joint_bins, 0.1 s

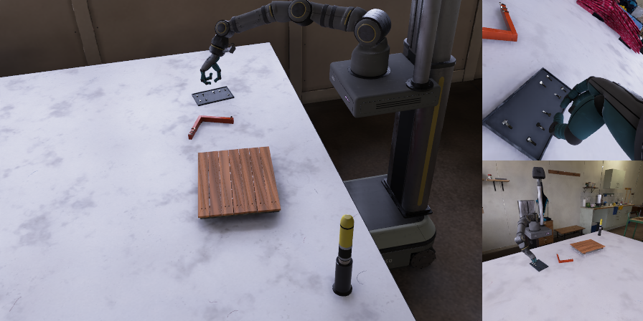R joints 43 79 31 37 -2 52 -44, 606 -235 799, -15 19 -97, 98 17 -12, 4, tips 15 27 90, 15 52 92, 5 36 62. Torso joints 532. Base. Camera 757 1648 1802, -10 -80 -59, -98 17 -6

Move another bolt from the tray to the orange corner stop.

129 124 127 137 128 120 133 13 128 128 128 128 128 128 128 128 128 128 128 128 128
